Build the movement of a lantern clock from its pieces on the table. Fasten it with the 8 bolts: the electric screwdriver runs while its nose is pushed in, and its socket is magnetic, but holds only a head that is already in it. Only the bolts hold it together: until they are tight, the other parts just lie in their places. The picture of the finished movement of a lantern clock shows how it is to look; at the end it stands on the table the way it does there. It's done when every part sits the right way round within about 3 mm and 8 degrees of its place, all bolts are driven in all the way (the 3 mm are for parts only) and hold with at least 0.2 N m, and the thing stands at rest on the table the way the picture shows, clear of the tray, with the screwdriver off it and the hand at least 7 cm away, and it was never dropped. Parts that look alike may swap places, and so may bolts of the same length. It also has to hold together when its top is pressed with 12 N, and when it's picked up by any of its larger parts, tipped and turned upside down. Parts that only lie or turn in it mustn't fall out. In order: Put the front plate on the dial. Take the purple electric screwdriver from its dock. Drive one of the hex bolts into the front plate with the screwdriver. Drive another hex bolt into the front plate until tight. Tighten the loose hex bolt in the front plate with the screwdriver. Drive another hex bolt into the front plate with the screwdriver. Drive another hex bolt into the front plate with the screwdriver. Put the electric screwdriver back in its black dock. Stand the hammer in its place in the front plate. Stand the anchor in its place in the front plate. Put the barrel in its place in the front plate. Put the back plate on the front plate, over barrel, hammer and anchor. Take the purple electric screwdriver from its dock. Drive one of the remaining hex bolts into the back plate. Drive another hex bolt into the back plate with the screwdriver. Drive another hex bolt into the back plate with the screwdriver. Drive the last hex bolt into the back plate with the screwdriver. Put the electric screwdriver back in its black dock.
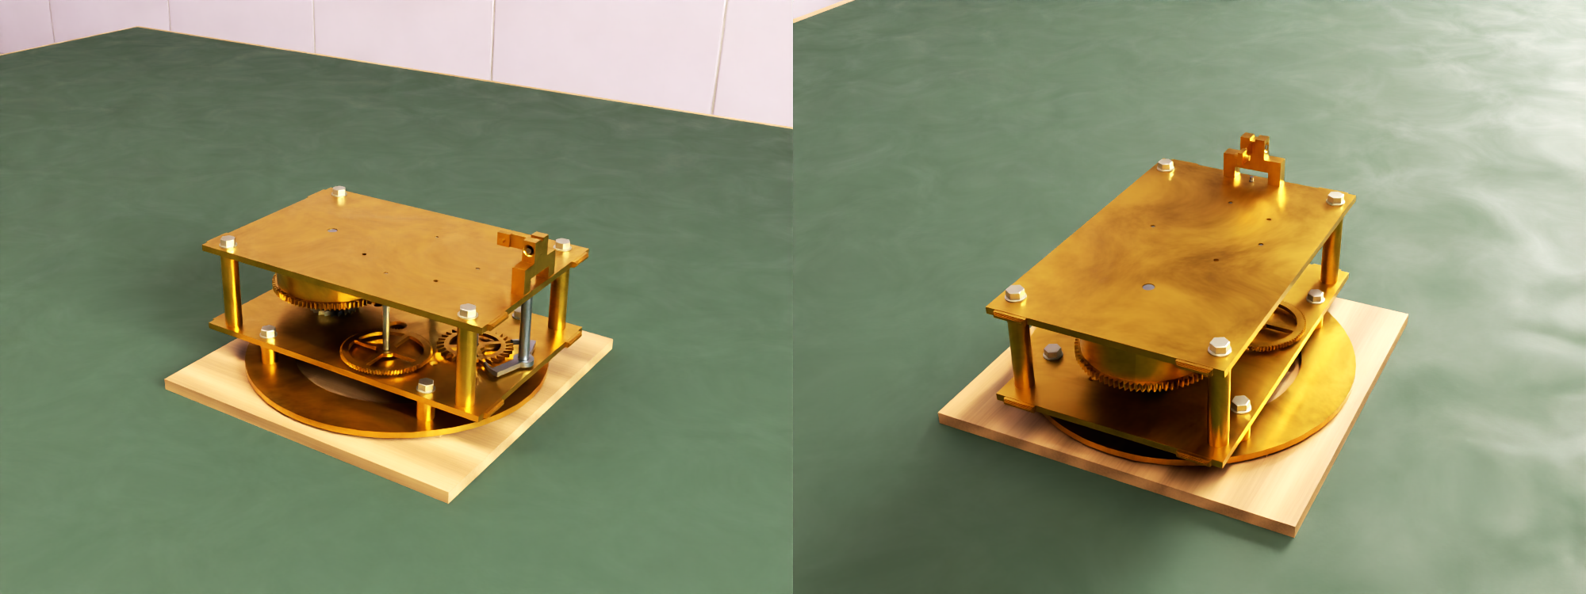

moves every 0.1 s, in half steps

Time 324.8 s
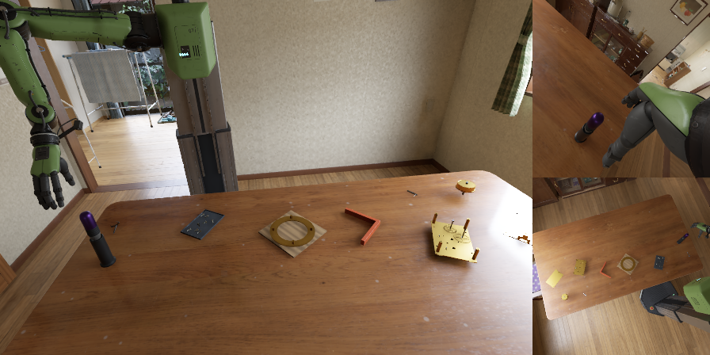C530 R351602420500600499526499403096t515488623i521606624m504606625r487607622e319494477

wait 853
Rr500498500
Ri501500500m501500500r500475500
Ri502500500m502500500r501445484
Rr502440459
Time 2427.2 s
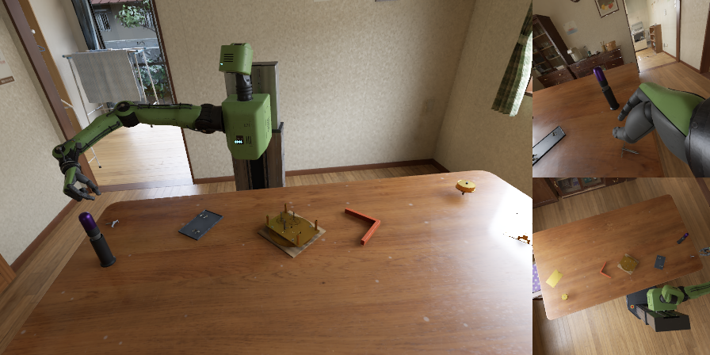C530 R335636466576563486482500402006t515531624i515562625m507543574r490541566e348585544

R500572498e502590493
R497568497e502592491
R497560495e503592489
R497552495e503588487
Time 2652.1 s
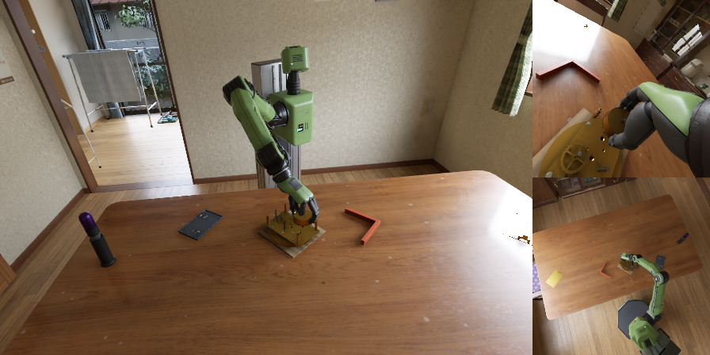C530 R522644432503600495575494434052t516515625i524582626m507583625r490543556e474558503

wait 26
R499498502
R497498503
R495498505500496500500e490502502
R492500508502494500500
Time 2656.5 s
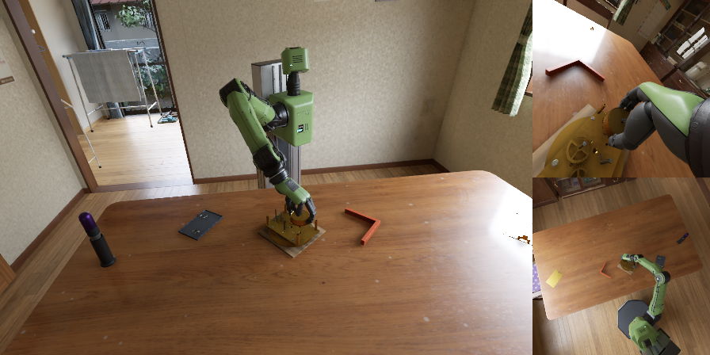C530 R520647434504600496578494438052t516515625i524582626m507582625r490543556e471561503

R500534500e500538500
R502520500
hold
hold
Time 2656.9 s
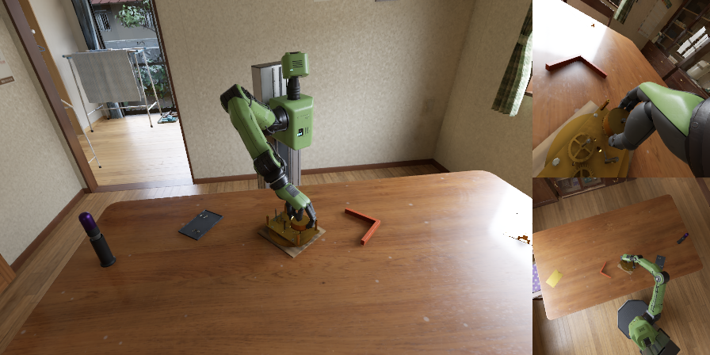C530 R520650434504600496578494438052t516515625i524582626m507582625r490543556e471566503

hold
hold
hold
R500498500
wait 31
Rt504547483
hold
hold
hold
hold
hold
hold
hold
hold
hold
hold
hold
hold
hold
hold
hold
hold
hold
hold
hold
hold
hold
hold
hold
hold
hold
hold
R502496501
hold
hold
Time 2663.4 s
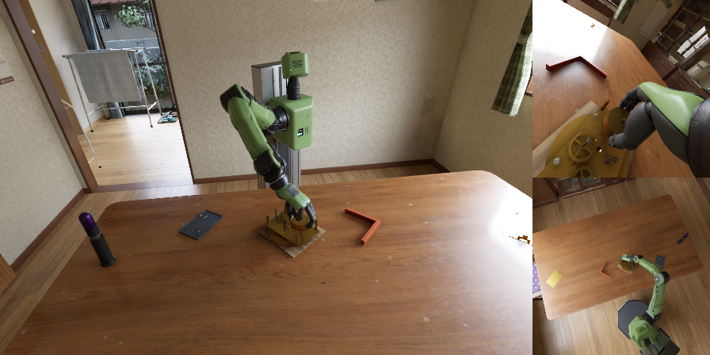C530 R520650434504600496578494438052t516515625i524582626m507582625r490543556e471565503

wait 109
R502502500e500510502
R502508500
R500514500e500518500
R500516500
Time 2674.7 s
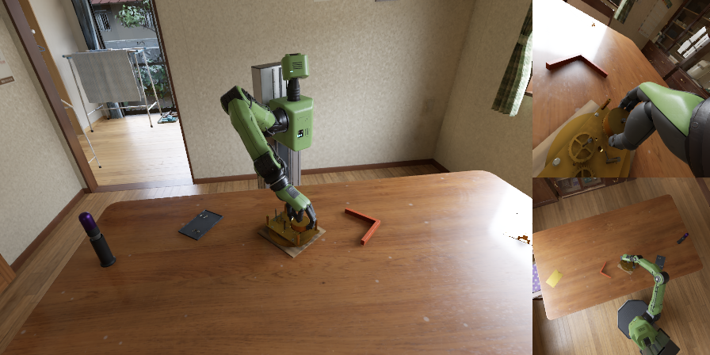C530 R520652434504600496578494438052t516515625i524582626m507582625r490543556e471567503

R500518502e498522500
R502512500
R502510500
hold
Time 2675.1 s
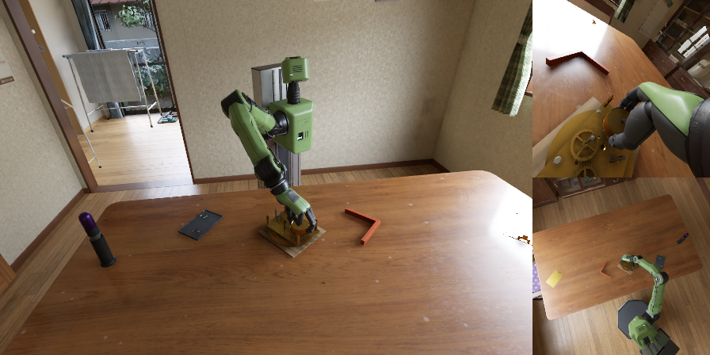C530 R520655434504600496578494438052t516515625i524582626m507582625r490543556e471571503

R500500502
hold
hold
hold
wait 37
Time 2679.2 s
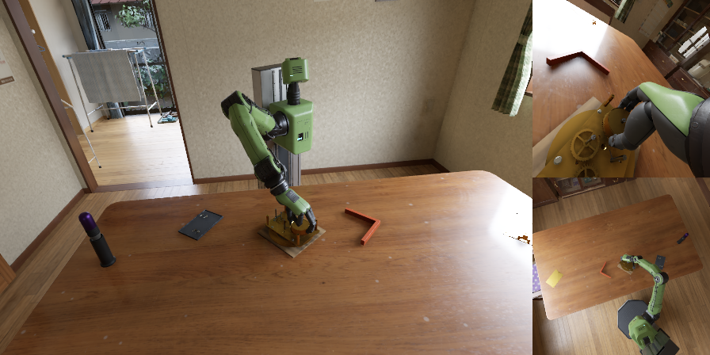C530 R520656434505600496578494438052t516515625i524582626m507582625r490543556e471571503

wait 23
Rt504539488i498480496m499480494
Rt503531493i498484498m499484496r500501499
Rt502523496i499489499m500488497
Rt501518497i499491499m501490498
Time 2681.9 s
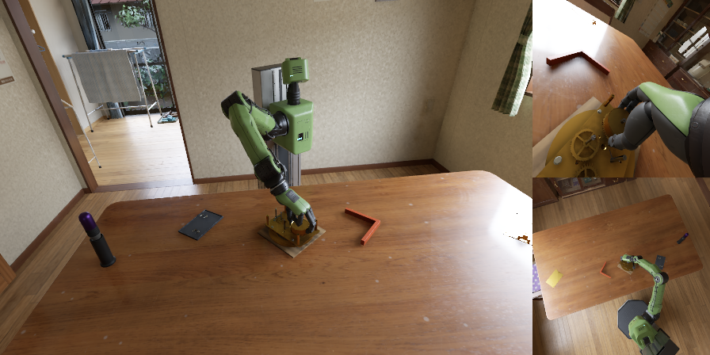C530 R520656434505600496578494438053t516514625i524582625m506582625r490544555e471571503

Rt501515498i499493500m501492499
Rt500513499i499494500m500494499r500499501
Rt500512499i499495500
Rt500511499m500495499
Rt501510499i499496499
Rt501509499m500495499
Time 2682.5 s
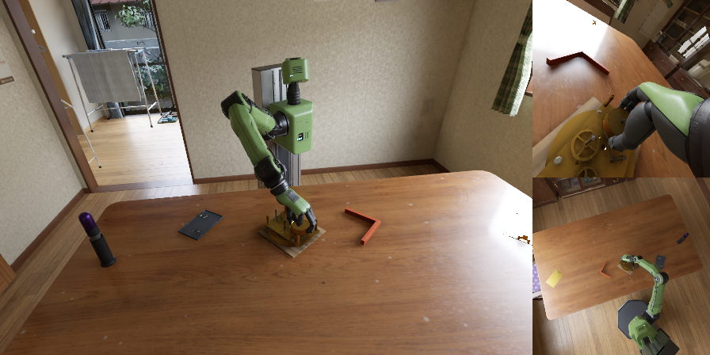C530 R520656434505600496578494438055t516513625i523583625m506583625r490543556e471571503

Rr500500501
Rt500508499i500496500m501496499
Rr500499502
Rm501496500
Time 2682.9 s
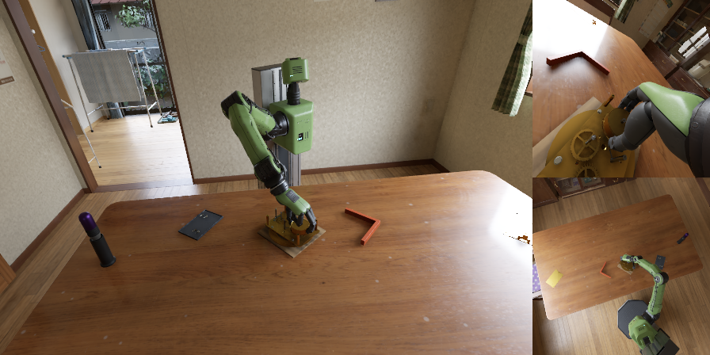C530 R520656434505600496578494438055t515513624i524583625m506583625r490542557e470571503

R500500500t500504500i500498500m500498500r500500501
Rt501500500i499500500m499500500r500501499
Rt501498500i499502500m499501500
Rt500497500i499503500m500503500
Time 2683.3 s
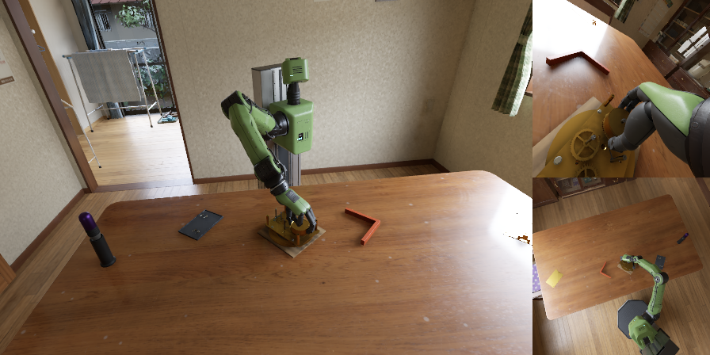C530 R520656434504600496578494438058t516511625i523585625m506585625r490543557e471571503

Rt500496500i500504500m500504500
hold
Rt500496500i500501500m500501500r500499502
Rr500498506
Rr500497507
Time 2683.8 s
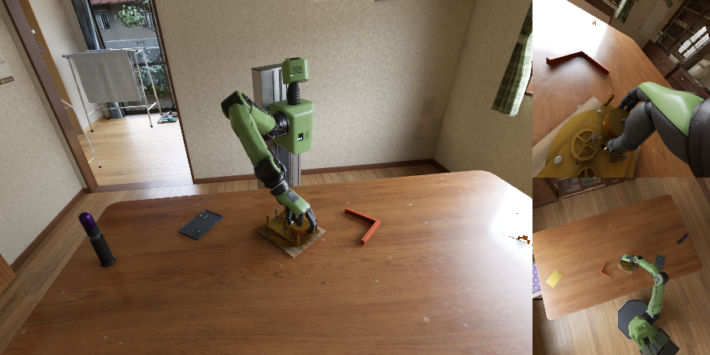C530 R520656434504600496578494438066t515507625i523587625m506588625r490542559e471571503

Ri501500500r500498506
Rr500499504
hold
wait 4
R500498500
